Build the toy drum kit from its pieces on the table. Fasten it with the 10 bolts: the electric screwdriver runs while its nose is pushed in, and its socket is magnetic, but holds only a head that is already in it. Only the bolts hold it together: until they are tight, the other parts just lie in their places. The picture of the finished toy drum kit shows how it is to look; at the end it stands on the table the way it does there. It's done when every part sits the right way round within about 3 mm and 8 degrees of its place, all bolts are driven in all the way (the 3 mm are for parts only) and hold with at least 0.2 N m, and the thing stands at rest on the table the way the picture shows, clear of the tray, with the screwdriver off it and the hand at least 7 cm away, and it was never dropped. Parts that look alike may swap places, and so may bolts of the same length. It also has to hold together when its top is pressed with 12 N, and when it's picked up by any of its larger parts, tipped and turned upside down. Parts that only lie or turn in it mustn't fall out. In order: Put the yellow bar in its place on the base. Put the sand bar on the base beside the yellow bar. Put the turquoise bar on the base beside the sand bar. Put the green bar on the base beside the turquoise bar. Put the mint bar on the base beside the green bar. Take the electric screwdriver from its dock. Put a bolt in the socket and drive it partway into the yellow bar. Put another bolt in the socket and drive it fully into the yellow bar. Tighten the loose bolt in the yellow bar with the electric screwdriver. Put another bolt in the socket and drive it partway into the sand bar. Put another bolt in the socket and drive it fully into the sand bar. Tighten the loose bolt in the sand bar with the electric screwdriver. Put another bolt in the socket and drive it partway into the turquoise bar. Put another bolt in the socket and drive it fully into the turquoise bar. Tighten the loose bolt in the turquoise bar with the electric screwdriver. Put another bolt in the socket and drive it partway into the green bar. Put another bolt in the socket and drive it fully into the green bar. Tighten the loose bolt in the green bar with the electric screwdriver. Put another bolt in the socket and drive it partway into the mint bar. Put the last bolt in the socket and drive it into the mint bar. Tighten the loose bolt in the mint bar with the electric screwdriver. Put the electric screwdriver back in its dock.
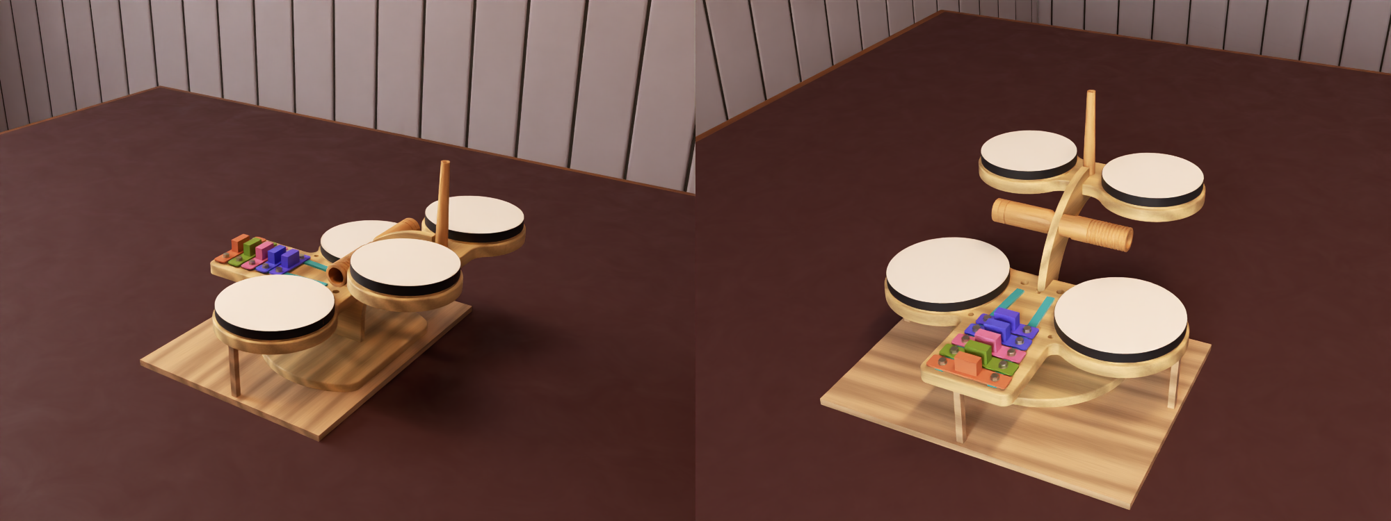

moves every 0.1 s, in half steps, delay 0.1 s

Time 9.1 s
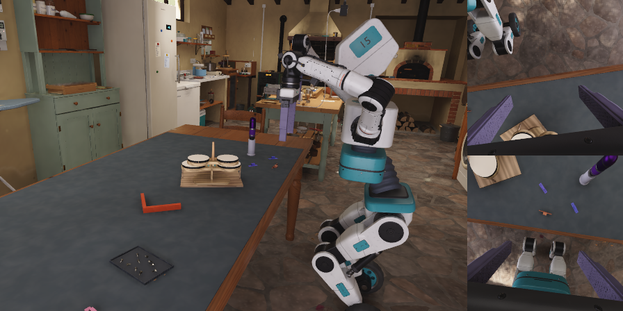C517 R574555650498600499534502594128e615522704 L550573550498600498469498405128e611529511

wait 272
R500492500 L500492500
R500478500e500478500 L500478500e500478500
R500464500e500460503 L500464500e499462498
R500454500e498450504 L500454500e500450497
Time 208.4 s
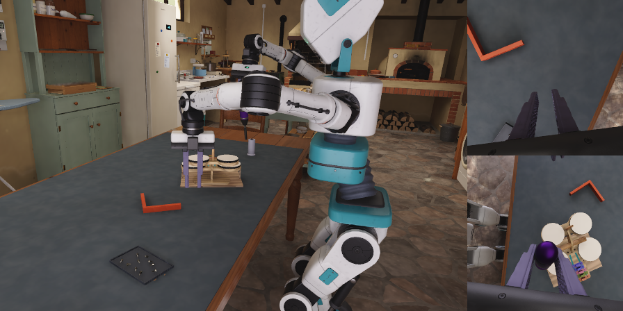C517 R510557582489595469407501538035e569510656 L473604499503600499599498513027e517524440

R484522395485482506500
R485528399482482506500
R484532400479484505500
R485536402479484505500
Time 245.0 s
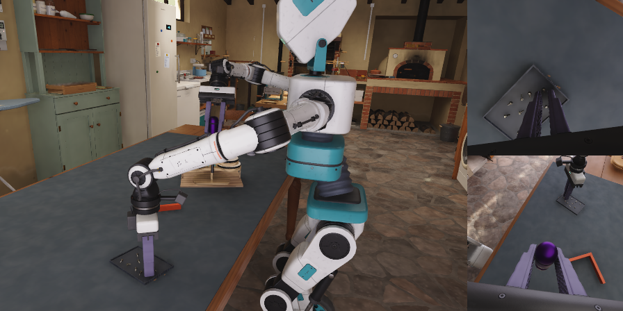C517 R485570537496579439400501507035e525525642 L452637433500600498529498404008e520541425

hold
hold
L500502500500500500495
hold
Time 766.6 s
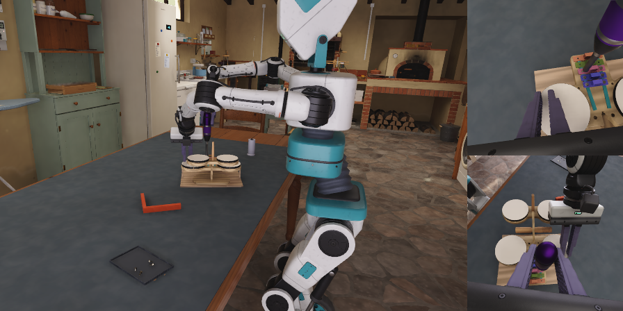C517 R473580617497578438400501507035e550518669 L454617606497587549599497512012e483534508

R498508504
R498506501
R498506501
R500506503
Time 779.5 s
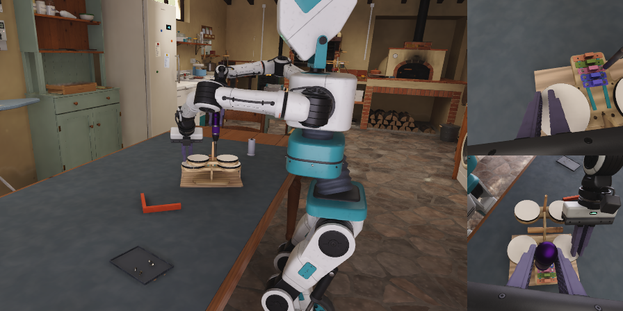C517 R483580618497578438400502507035e559517674 L454617606497587549599497512012e483534508

R498512507
R498510504
R498506501
R498506501
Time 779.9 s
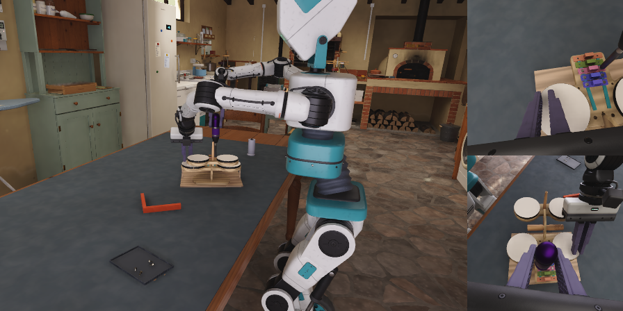C517 R483582619497578438400502507035e558518674 L454617606497587549599497512012e483534508

R498504501
R498502501
R497500500
R499500498
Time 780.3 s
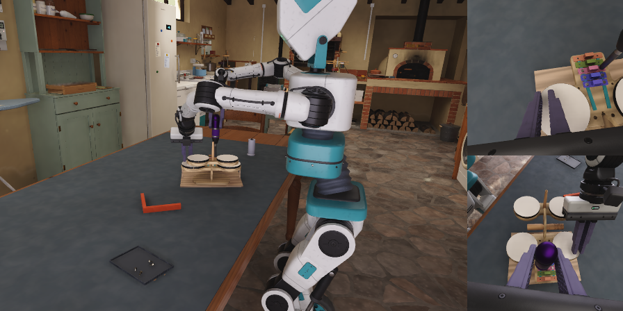C517 R483583619497578438400502507035e558519674 L454617606497587549599497512012e483534508

R500500500
R501500502
R500500503
R498500504
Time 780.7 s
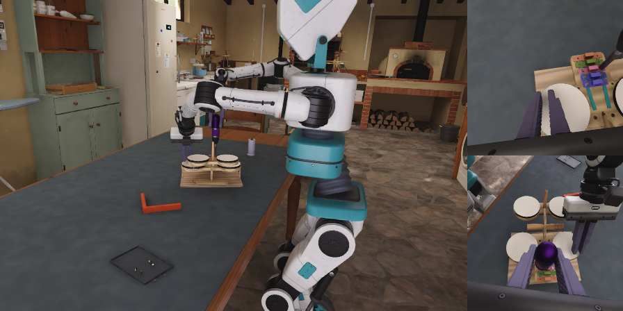C517 R483583619497578438400501507035e558519674 L454617606497587550599497512012e483534508

R497500502
R496500498
R499502498
R502502499
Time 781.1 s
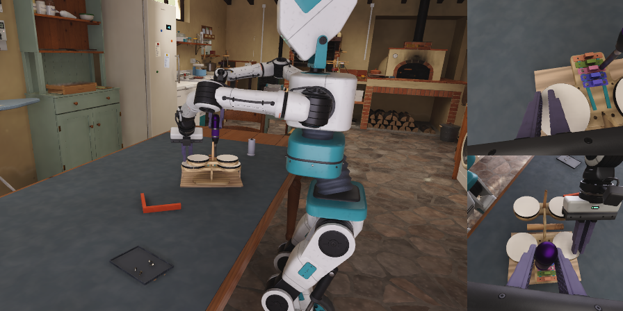C517 R482583619497578438400502507035e558519674 L454617606497587549599497512012e483534508

hold
R500502503
hold
R497502502
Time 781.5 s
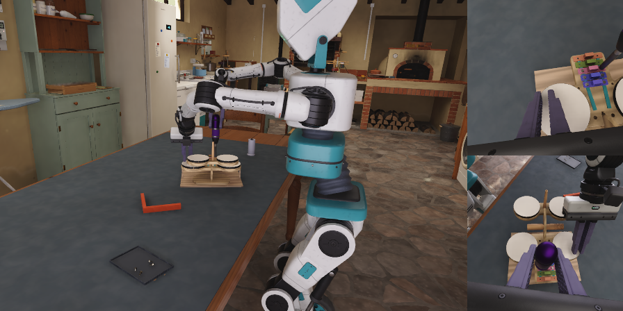C517 R483583619497578438400502507035e558519674 L454617606497587550599497512012e483535508

R497502500
hold
R499504498
R500504500
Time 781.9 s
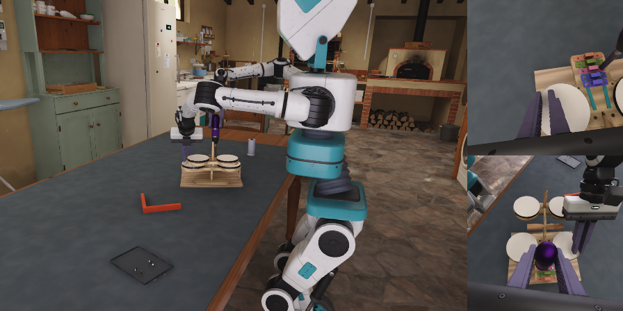C517 R483583619497578438400502507035e558519674 L454617606497587550599497512012e483535508

hold
hold
hold
hold
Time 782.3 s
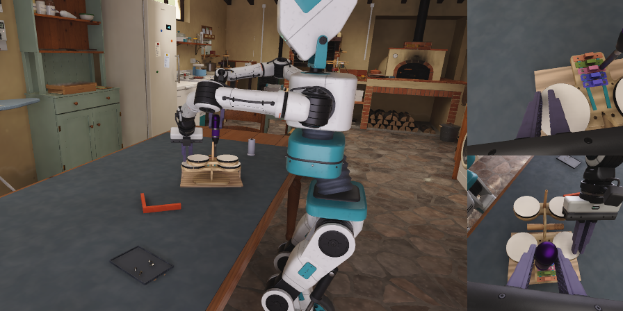C517 R483583619497578438400502507035e558519674 L454617606497587550599497512012e483535508

hold
hold
hold
hold
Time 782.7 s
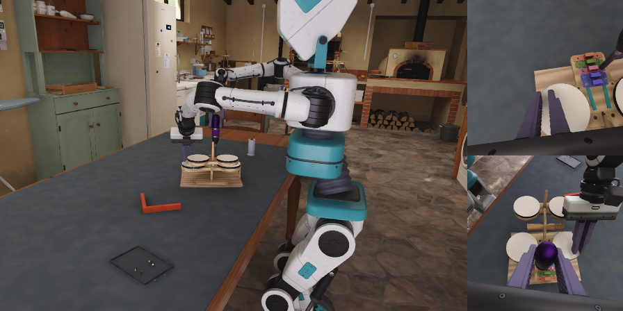C517 R483583619497578438400502507035e558519674 L454617606497587550599497512012e483535508

R498508501
R498512501
R498514501
R500514500
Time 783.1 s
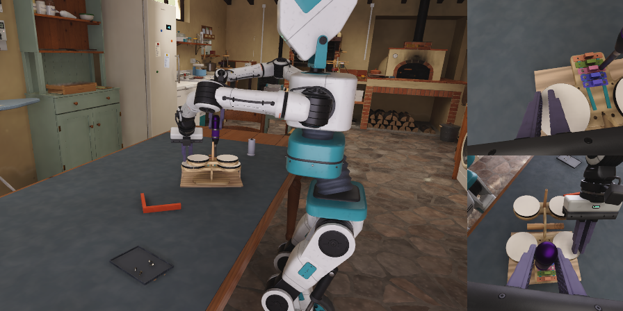C517 R483584619497578438400502507035e558519674 L454617606497587550599497512012e483535508

R500512500
R500512500
hold
hold
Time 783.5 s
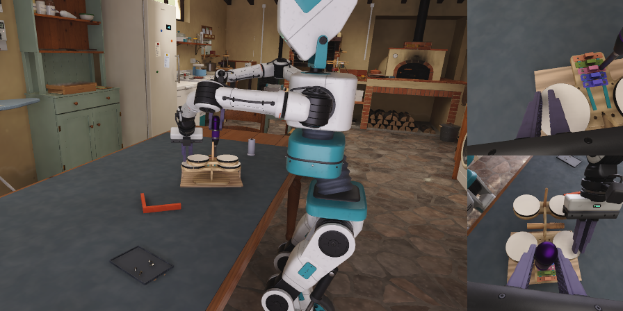C517 R483585619497578438400502507035e558519674 L454617606497587550599497512012e483535508

hold
R498510501
hold
hold
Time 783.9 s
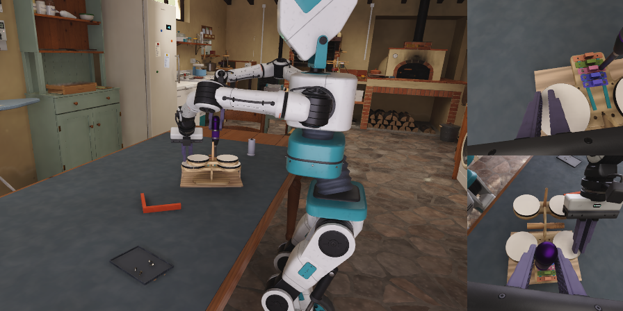C517 R483585619497578438400502507035e558519674 L454617606497587550599497512012e483535508

R500510500
hold
R498512501
hold
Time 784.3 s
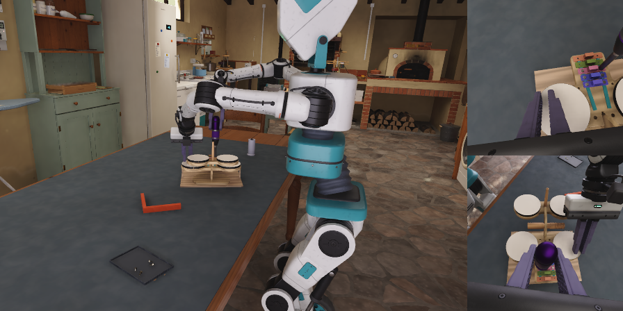C517 R483585619497578438400502507035e558519674 L454617606497587550599497512012e483535508

hold
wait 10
R500510500
R500504500
R498496501
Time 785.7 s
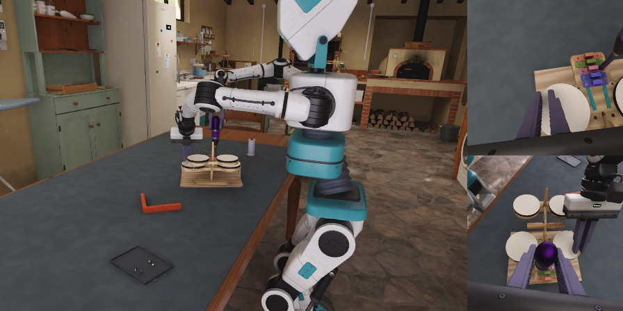C517 R483585619497578438400502507035e558519674 L454617606497587550599497512012e483535508

R498490501
R498484501
R500476500
R500472500
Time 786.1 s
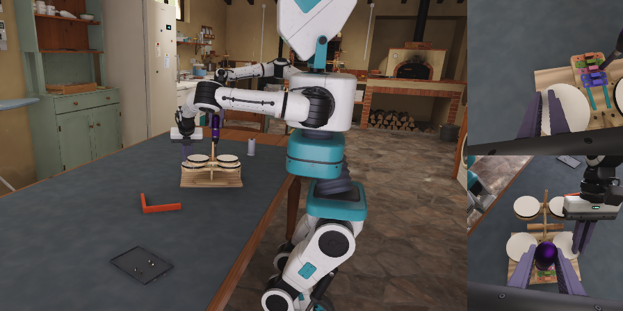C517 R483582619497578438400502507035e559518674 L454617606497587549599497512012e483534508

R500484500
Re499490498
hold
hold
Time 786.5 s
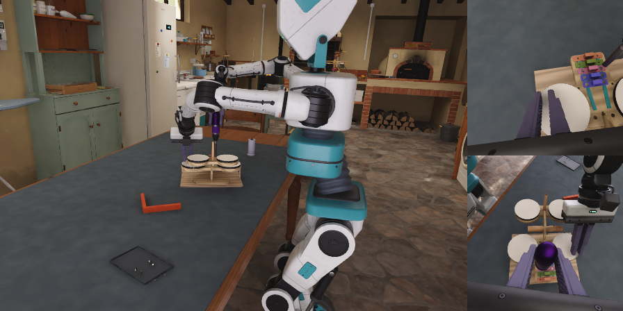C517 R483580619497578438400502507035e559516674 L454617606497587549599497512012e483534508

hold
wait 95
R498496501 L502508499
R500486500 L502496499
R501474492500498500500 L502482493
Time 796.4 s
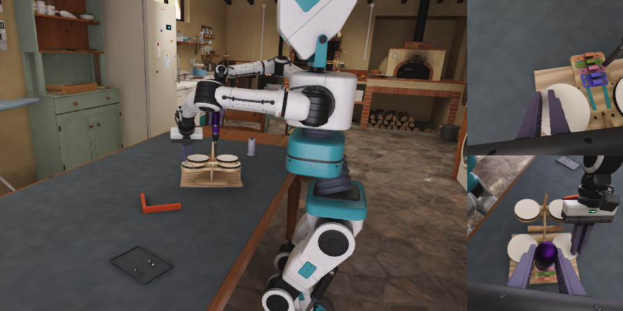C517 R483579619497578438400502507035e559516674 L454617606497587549599497512013e483534508

R510460470500494500500 L501460474497502500500
R520450446500490500500 L499446451e498456457
R525444427501488502500 L498442430494504499500
R530444416500484500500 L497444415492506499500
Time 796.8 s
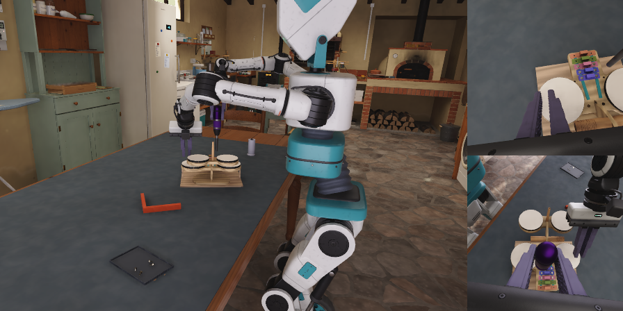C517 R486569608501579438400501500035e558512672 L454607596498588547599497510013e483526499

R532450409500482500500e482464476 L497444408492506499500
R536460404498482501500 L497450402492506499500
R536470401498482501500 L497456398492506499500
R538478400499482498500 L497462395490506497500
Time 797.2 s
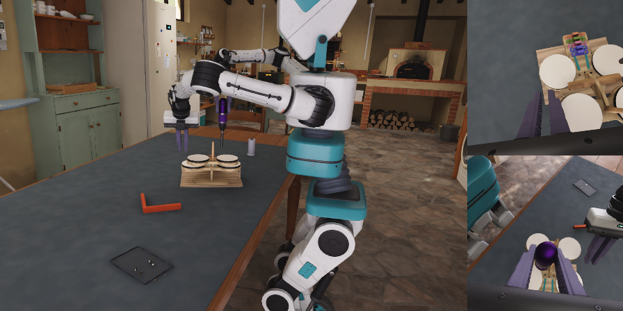C517 R493561590508579439401501488035e555506667 L453597578499591542600498507013e484519486

R537484398499482498500 L496468394489508498500e520480430
R537492398500480500500 L496474394489508498500
R540498399498480501500 L496480391489506498500
R538504400498482501500e462484446 L497488388489506498500
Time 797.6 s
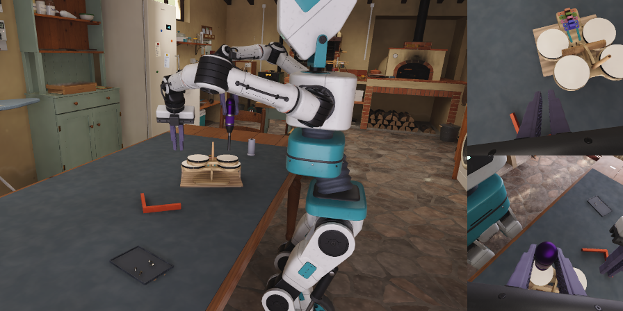C517 R502559565518579441404501472035e545501656 L452590552502594535600497502013e490516465

R536516401500482500500 L497494388490508500500e530500436
R533526403500482500500 L495496389490508500500
R532536412499484498500 L496500391490506500500
R527540428497488500500 L496508391489506498500
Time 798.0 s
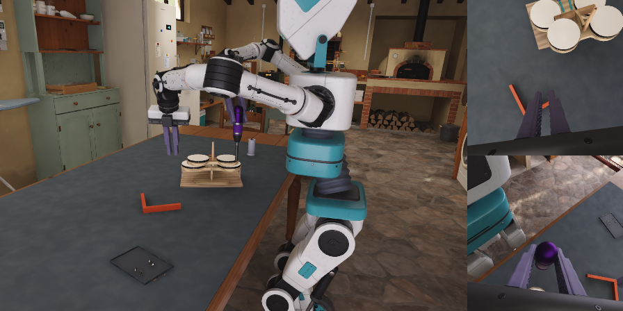C517 R510564544526579444409502460035e535500642 L451589528503596529600498497013e497517451

R514536458498492501500 L495512389489506498500e533510453
R504526485 L495514389490506500500
R499512498 L496514391488506501500
L496514391488506501500
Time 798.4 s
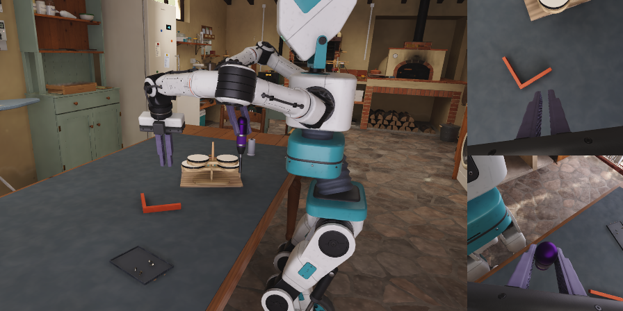C517 R511570538528579445410501456035e532502638 L450591504504598522600497492013e505521440

R500500503 L496520391490506500500e531514465
L495526392490506500500
L494530395488506501500
L497536395490506503500
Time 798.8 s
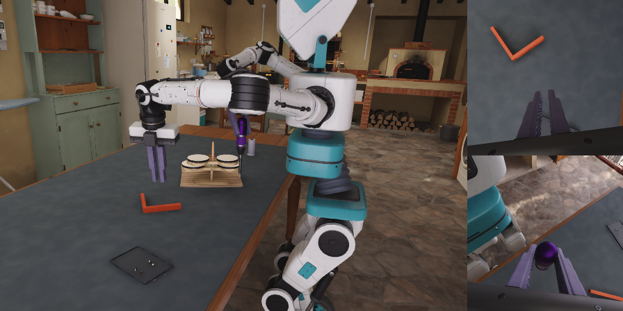C517 R511570538528579445410501456035e532502638 L449597480505599514599497488013e511525433

L496540396491506502500
L494546400491506502500
L493550403491506502500
R500498500 L496554404491506502500
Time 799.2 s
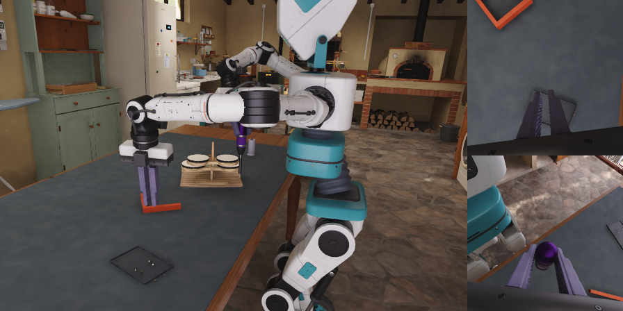C517 R511570538528579445410501456035e532502638 L448606458504600509599497483013e516530428

L495558406490504503500
L496562411491504502500
L496566414491504502500
L495568416492504503495
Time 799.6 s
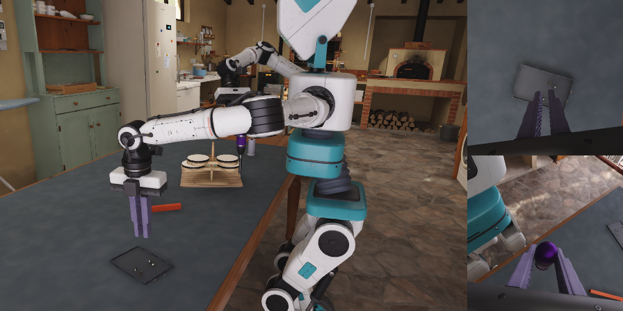C517 R511570538528579445410501456035e532502638 L447620438504600502598497480013e517534427

L497562428492504503500
L497554442494504502500
L497542470
L500530490
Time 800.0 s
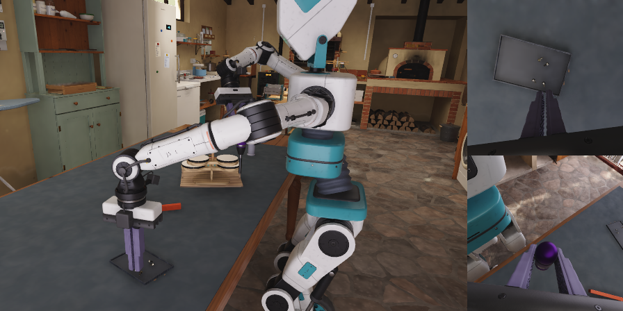C517 R511570538528579445410501456035e532502638 L447631426503600499597497477005e516537428

L500516500
hold
hold
hold
hold
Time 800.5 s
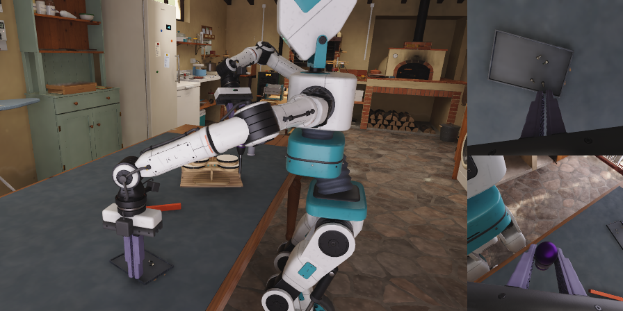C517 R511570538528579445410501456035e532502638 L447634426502600499597498478005e515538429

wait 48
L501500502
L503500508500498500500
L503500515500496500500
L503502518498494501500e506506495
L503504515
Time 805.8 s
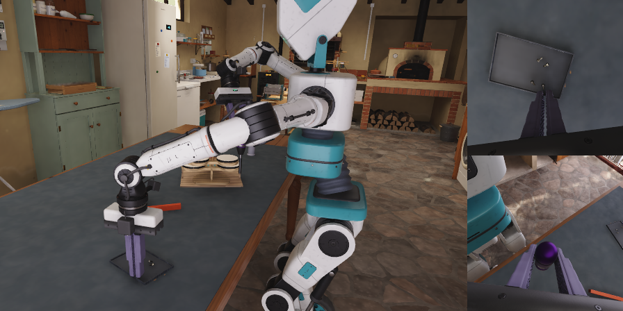C517 R511570538528579445410501456035e532502638 L447634428502600499598497479005e515538428

L502506509500498500500
L500506503
L501508502
L501506502
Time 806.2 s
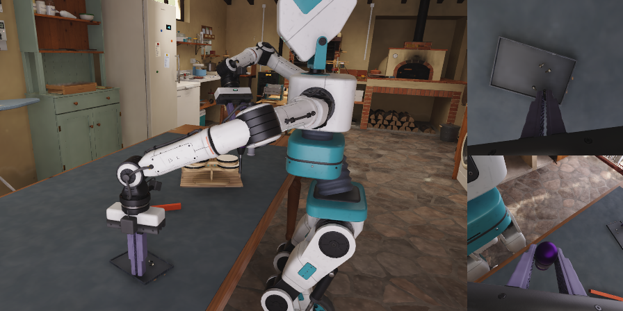C517 R511570538528579445410501456035e532503638 L447636430502600498598498481005e516539428

L504504505
L506504508500500500497
L510504510
L512504513
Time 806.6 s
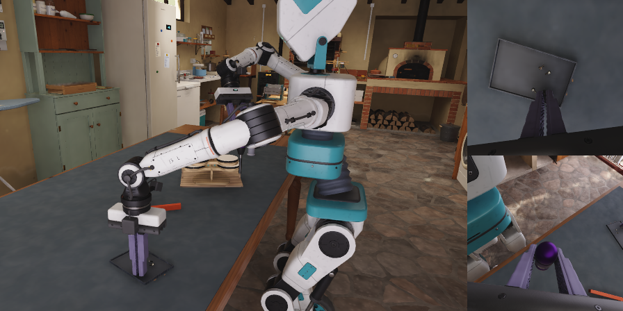C517 R511570538528579445410501456035e532503638 L448636431502600498598498481005e516539427

L512506513502500499507
L507504510
L505500504
L503494498499500498511
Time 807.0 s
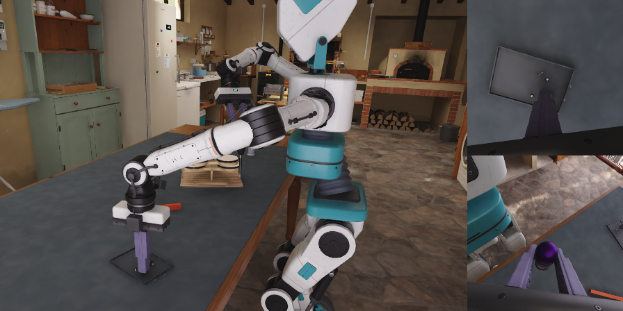C517 R511571538528579445410501456035e532503638 L450636434502600499598498481004e518539427

L499490488
L495492484
L496496481
L497498482
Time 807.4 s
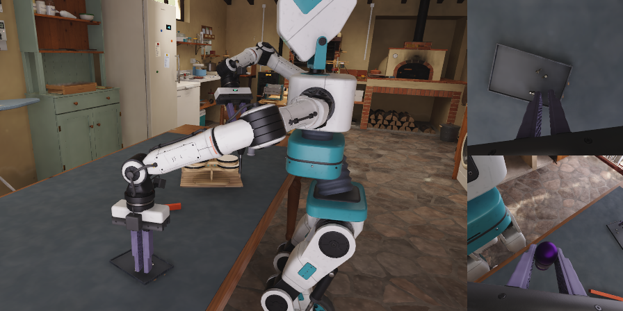C517 R511570538528579445410501456035e532503638 L450634431502600498598497481012e518539427

hold
hold
hold
hold
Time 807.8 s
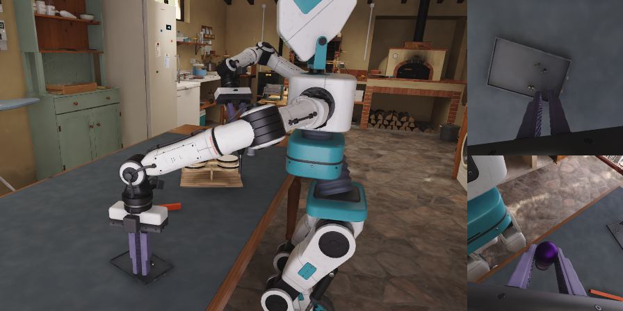C517 R511570538528579445410501456035e532503638 L449634429502600498598497481012e518539427

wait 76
L497500500500498500500
L494500499501488502500
L491500502501478502495
L484500502500462500500
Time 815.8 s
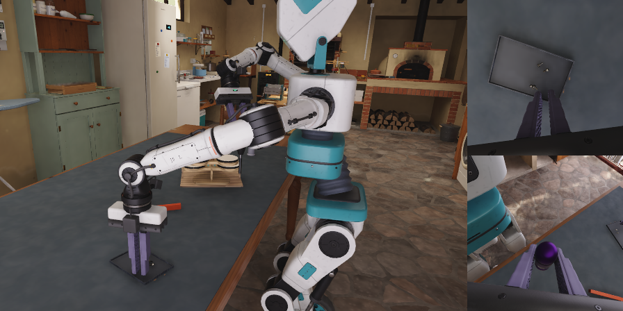C517 R511570538528579445410501456035e532503638 L448634429502600499599498490012e517539427

L480500503500452500500
L482500503500460500500
L490500503500474500500
L496500501498486501500
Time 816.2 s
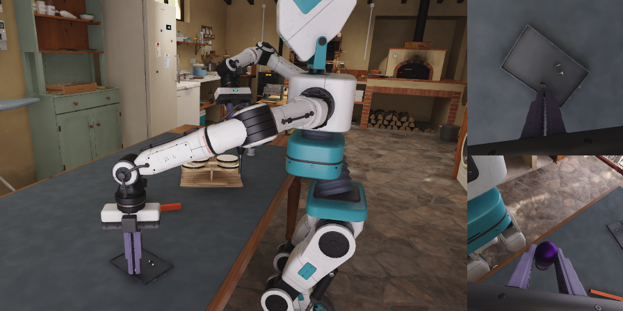C517 R511570538528579445410501456035e532503638 L445634430503600500598498518005e513539430

hold
hold
hold
hold
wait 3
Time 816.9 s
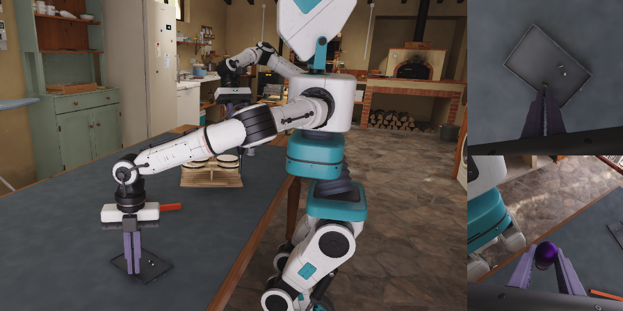C517 R511570538528579445410501456035e532503638 L445634430502600499598498520005e514539429

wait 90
L495500504502496499500
L486500508502492499504
L470500517500482500500
L456498528500472500505
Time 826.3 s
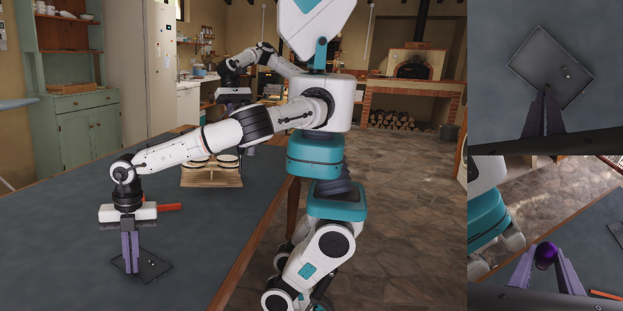C517 R511570538528579445410501456035e532503638 L441634432502600500596498527008e510540432

L448498531500466500500
L447500532500466500497e449504552
L457500526500474500500
L471500519500482500500
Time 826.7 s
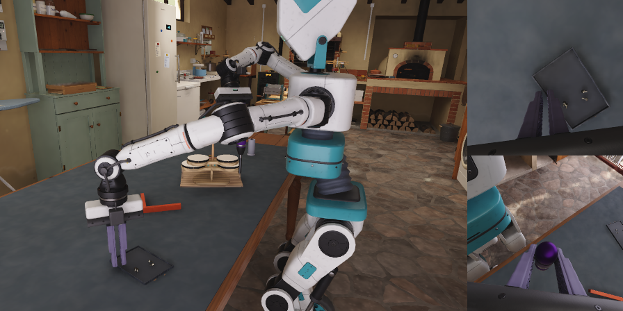C517 R511570538528579445410501456035e532502638 L431634439503600501587497549006e500541443

L486502508498490501500
hold
hold
hold
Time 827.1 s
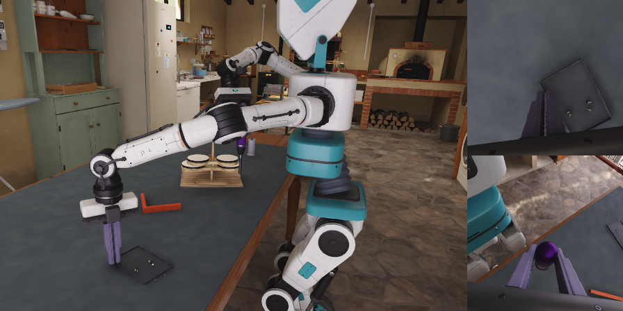C517 R511570538528579445410501456035e532502638 L429634440503600500585498553004e498542444

hold
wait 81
L500498500500510500500
L500498503500526500500
L501500504500546500500
